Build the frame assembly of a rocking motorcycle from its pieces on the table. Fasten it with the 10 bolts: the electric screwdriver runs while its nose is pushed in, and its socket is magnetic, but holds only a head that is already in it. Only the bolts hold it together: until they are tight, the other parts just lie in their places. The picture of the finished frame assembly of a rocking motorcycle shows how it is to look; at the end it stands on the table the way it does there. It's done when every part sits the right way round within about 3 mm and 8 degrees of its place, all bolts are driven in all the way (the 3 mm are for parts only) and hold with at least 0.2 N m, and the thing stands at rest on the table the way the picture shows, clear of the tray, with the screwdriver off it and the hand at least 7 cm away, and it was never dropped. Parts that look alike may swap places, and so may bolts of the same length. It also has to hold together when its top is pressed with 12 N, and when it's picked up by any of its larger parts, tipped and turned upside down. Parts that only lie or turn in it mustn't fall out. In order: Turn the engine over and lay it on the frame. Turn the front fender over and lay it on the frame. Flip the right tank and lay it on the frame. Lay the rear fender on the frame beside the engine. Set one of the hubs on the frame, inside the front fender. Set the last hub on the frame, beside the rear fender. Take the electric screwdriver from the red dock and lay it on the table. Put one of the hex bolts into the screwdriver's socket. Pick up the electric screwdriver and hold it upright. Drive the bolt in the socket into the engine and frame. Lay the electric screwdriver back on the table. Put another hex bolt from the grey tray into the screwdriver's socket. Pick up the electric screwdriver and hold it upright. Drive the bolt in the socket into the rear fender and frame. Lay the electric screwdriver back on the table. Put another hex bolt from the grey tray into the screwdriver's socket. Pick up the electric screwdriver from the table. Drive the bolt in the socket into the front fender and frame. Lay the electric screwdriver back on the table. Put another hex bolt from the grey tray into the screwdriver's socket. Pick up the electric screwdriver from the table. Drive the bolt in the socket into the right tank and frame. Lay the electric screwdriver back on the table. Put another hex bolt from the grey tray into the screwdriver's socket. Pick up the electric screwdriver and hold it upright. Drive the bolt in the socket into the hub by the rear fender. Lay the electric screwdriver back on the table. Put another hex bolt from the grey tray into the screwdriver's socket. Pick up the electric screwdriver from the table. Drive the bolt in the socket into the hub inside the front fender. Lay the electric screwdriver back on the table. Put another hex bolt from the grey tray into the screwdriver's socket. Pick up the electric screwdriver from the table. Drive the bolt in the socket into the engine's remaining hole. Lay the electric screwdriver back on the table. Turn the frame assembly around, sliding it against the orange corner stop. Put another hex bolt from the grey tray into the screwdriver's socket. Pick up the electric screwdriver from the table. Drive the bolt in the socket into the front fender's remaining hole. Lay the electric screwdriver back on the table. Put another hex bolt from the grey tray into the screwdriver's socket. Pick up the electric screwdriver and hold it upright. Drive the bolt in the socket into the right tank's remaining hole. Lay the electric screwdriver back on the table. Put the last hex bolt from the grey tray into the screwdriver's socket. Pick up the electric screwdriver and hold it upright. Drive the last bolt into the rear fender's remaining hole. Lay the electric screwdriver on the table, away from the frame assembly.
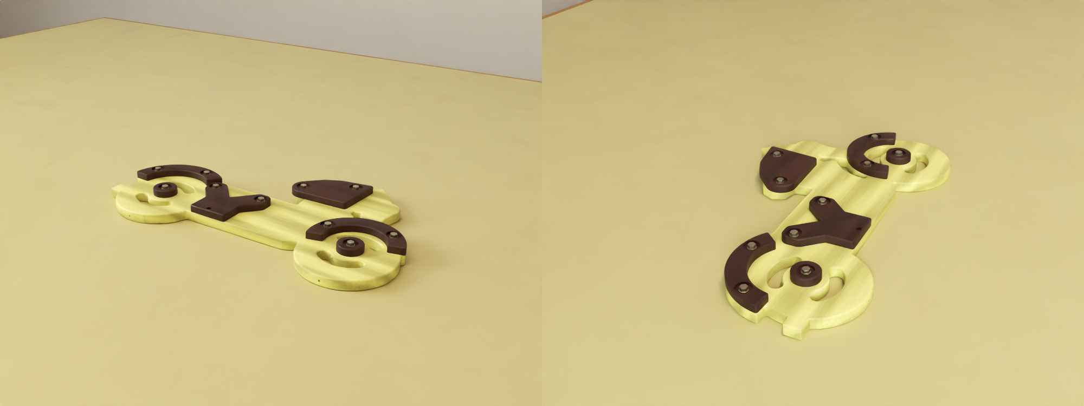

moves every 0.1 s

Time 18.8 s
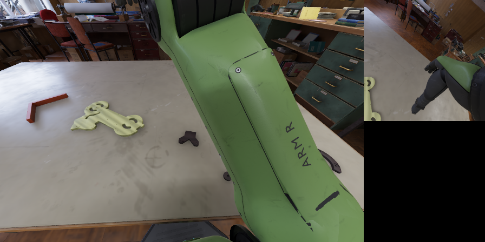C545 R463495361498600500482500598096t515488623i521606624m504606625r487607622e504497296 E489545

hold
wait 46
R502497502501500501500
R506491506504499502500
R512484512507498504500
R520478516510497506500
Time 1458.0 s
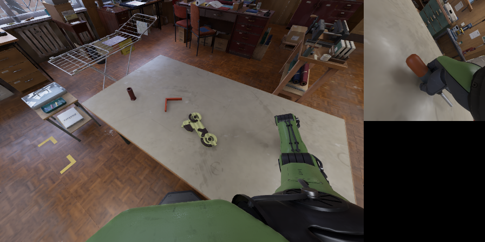C554 R653666323492596474595500469011t516541622i524568623m507566624r490545557e599601279 E495554

Ri500501500
Rt499490500i500504501m500502499r500499502
Rt498485501i500506502m500503500r500498505
Rt498481501i500510502m499507500r500496508
Rt499484500i499510501m499506500
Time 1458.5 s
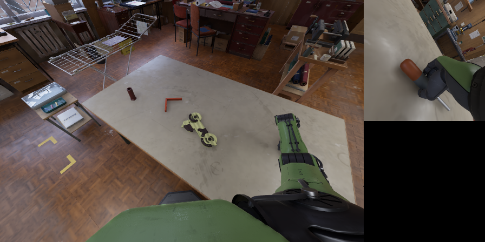C554 R653665324492596474595499469038t514522624i524577625m506573624r490541563e599601280 E495554

Rt500482499i499517500m499512500r500498504
Rt501491501i500509500m500508501
Rt501498501i500502500m500504501r500500501
Ri500495500
Ri500493500
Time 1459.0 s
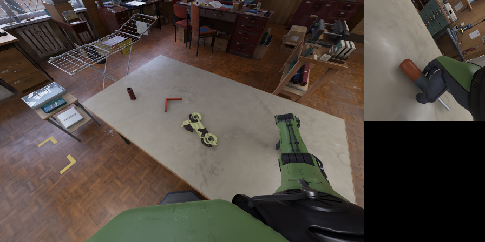C554 R653665323492596474595499469056t515512624i523584625m506581625r490540566e599601280 E495554

hold
Rt500501500
hold
R499495500
R499486500498501499500
R506478500499499497500
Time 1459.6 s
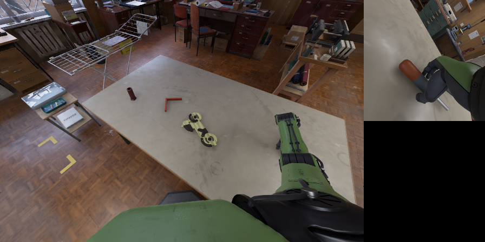C554 R653663323493596473595499469053t515513624i524581625m506581625r490540566e600601279 E495554

R517473500500497495500
R527475500502493493500
R532483501504490491500
R532493502505487490500
R528498502505486491500
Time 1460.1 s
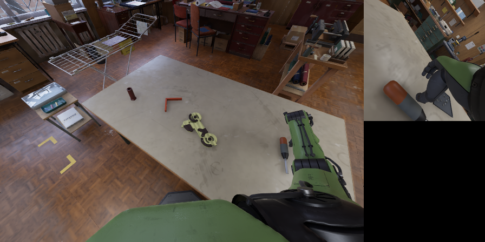C554 R666653324509597478597487482053t515513624i524580625m506581625r490540566e606598273 E495554

R523501503505485491500
R519501503504484492500
R516501503503484493500
R514499503503484493500
R511499503503483493500
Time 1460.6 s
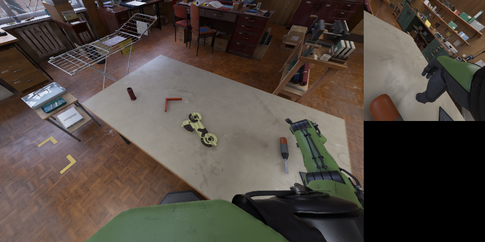C554 R677653326527596489596474508053t515513624i524580625m506581625r490540566e611597262 E495554

R509499502502483494500
R507499502501483495500
R505498502501483495500
R504499502501483496500
R503499502501482497500
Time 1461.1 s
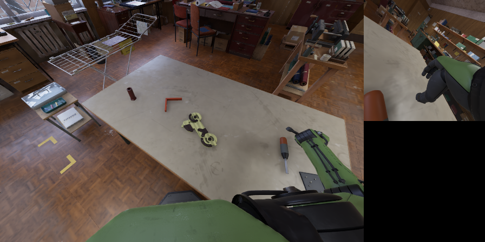C554 R680653327537593500587465534053t515513624i524580625m506581625r490540566e616593252 E495554

R501500501500482497500
R501500501500482498500
R500500501501483499500
R499500500501483500500
R498500500501482501500
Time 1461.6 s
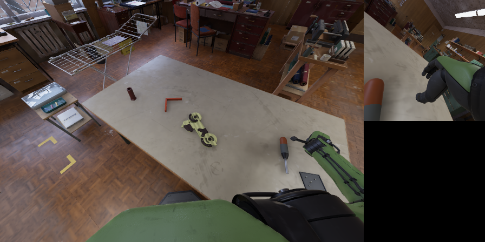C554 R681652328537592514569462562053t515513624i524580625m506581625r490540566e621586245 E495554

R498501499501482503500
R497501499502483504500
R496501499503483505500
R494501498503484507500
R492500496504485508500
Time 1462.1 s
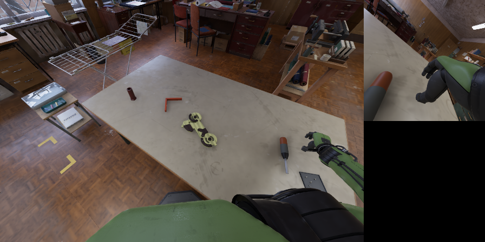C554 R679653328524593528550464579053t515513624i524580625m506581625r490540566e624581243 E495554

R490499495504485508500
R488499494505485509500
R485499492504485509500
R481500490504485509500
R479500489503485509500
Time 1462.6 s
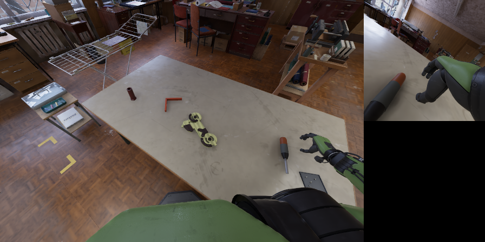C554 R671653325500593538532464588053t515513624i524580625m506581625r490540566e624579241 E495554

R477500486503485509500
R475500483502485510500
R473500481501484510500
R471500478501484510500
R471500476501485510500
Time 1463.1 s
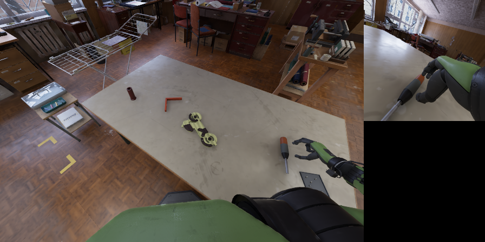C554 R658652316474589537513465593053t515513624i524580625m506581625r490540566e624579239 E495554

R470500473500486511500
R470500469500486511500
R470499467500487511500
R471499466499488511500
R474497468499489511500
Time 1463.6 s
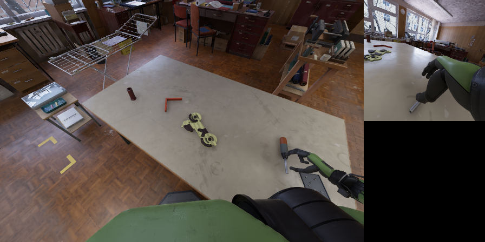C554 R642653300449582527497466594053t515513624i524580625m506581625r490540566e624579234 E495554

R480497473499491509500
R487497482500494506500
R493498491500497503500
R498499498
hold
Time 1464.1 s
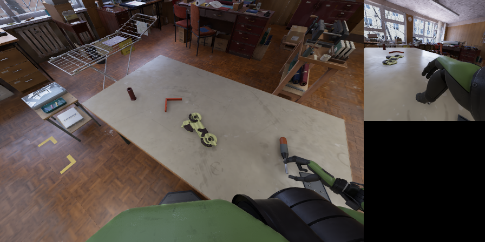C554 R636652291440577522491466594053t515513624i524580625m506581625r490540566e624579231 E495554

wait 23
Rt500499500i500501500m500499500
Rt500494501i498507501m500488495
Rt500485501i495514501m499471479
Rt500481500i494520499m500466460
Rt500481498i494517497m501478458
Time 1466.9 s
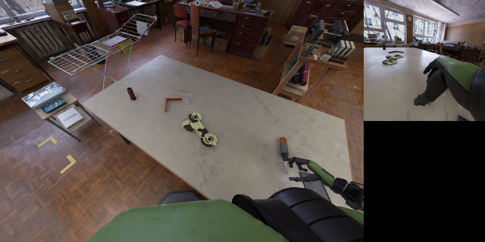C554 R636652291440577522491466594059t515499625i519595626m505551603r490540566e624579231 E495554

Rm501492475
Rm500498492
Rm500500496
Rm500500496
hold
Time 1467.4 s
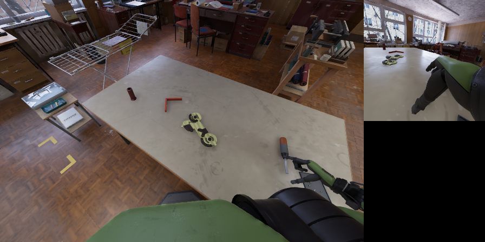C554 R636652291440577522491466594072t515488623i516605624m506544575r490540566e624579231 E495554

hold
hold
R500498500
R500492500e500492500
R500484500e500484500
R499479499e500479500
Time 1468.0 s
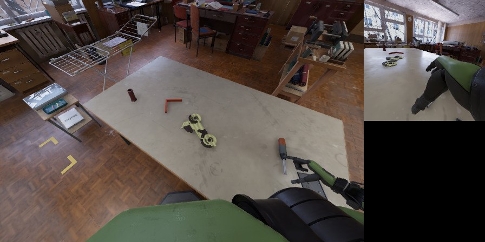C554 R637652291440577522491466594072t515488623i516605624m506543574r490540566e624580232 E495554

R498482499
R499489500
R500497500
hold
R500500500500500500500
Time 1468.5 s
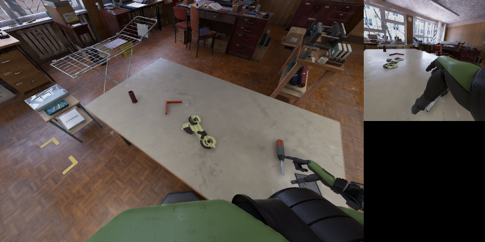C554 R636652291440577522491466594072t515488623i516605624m506543574r490540566e624579231 E495554

hold
hold
hold
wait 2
R502501500499501500500t500511502i499487502
R507504498497503498500t500516501i499482497
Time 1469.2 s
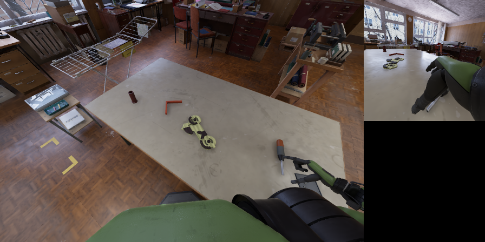C554 R637652291440577522492467594068t515490624i515602624m506543574r490540566e624579231 E495554

R513508496494506497500t500515499i500484495
R518511494492509496500t500510494i501487485
R522513492491512496500t500510487i501489486
R525514489490513495500t501510485i501490490
R526514487490513495500t501511488i501490497
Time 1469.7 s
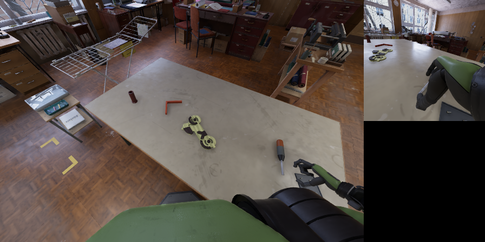C554 R647658288449583520506480598032t516513613i516576608m506543574r490540566e624578230 E495554

R526514487490513494500t501512494i501490500
R527513486491513494500t501510498i501489500
R528511484491513494500t501510499i501494499
R528510483491514494500i501496499
R528509483491514494500t500505500
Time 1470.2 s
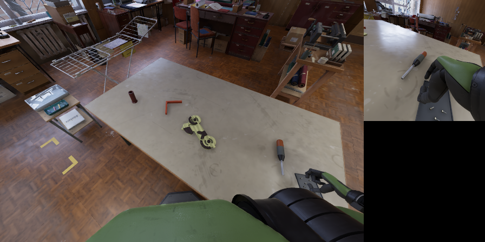C554 R661665280462591516529495596010t517528606i518564608m506543574r490540566e624577229 E495554

R528508481491514493500t500497500i500498500
R529506480491513493500t500498499i500495499m500500498r500500498
R528505480492513493500t500500498i500495498m500500497r500500497
R525506481494513493500i501496498m500500497r500500497
R519508484495512494500t500503499m500500497r500500497
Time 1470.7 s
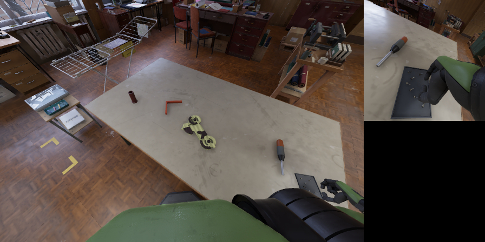C554 R676668270476597510551503586007t517529605i519559606m506543571r490540563e624576227 E495554

R511509491496508495500i500499500m500500497r500500497
R505508496497505496500m500500497r500500497
R502505499499502497500t500499502i499504502m500500502r500500502
Rt500501502r500500506
Rt500501501m500500503
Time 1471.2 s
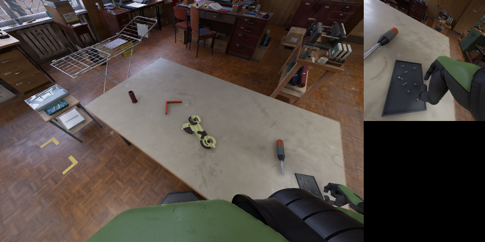C554 R679671267483598509558503581006t517530606i518560607m506543570r490540562e624577226 E495554

Rm500500502
Rm500500502
Rm500500502
Rm500501502
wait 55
R497503501
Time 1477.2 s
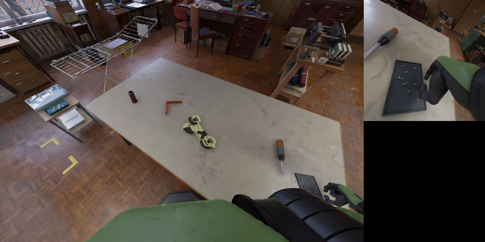C554 R679671267483598509558503581006t517532606i518562608m506544574r490540566e624577226 E495554

R492510504500498498500
R490515505500498496500
R492515503501499496500
R496512502501500497500
R499508500501501497500
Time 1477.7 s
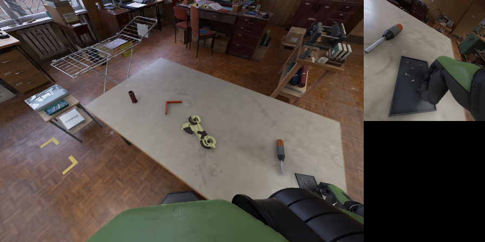C554 R676678269488599509557499582006t517532606i518562608m506544574r490540566e622582225 E495554

R500504501
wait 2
Rt500503501i500497500
Rt500502500i500498499
Rt501504499i501496498m500500498r500500498
Rt501506498i501495498m500500497r500500497
